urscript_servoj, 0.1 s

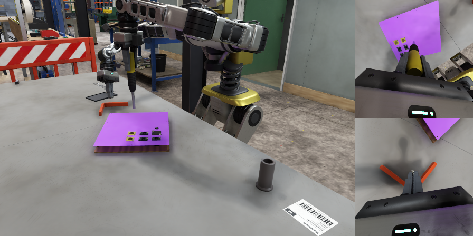R joints 81 76 -102 99 -69 54 -110, 421 -318 67, 12 45 -88, 83 44 34, 2. L joints 102 13 -84 84 -79 100 12, 443 6 275, 0 0 -100, -87 -50 0, 30. Torso joints 376. Base. Camera 836 921 485, -50 -77 -39, -84 55 0
servoj([1.4185, 1.3214, -1.7804, 1.7270, -1.2099, 0.9490, -1.9149]) # right
rq_move(251) # right
servoj([1.7784, 0.2275, -1.4688, 1.4608, -1.3842, 1.7392, 0.2103]) # left
rq_move(185) # left
set_torso([0.376])
set_base([0.000, 0.000, 0.0000])

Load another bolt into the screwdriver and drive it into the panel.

servoj([1.4492, 1.2464, -1.8545, 1.7443, -1.0563, 0.8417, -1.8590]) # right
rq_move(254) # right
servoj([1.7844, 0.2262, -1.4648, 1.4565, -1.3796, 1.7452, 0.2093]) # left
rq_move(208) # left
set_torso([0.373])
set_base([0.000, 0.000, 0.0001])
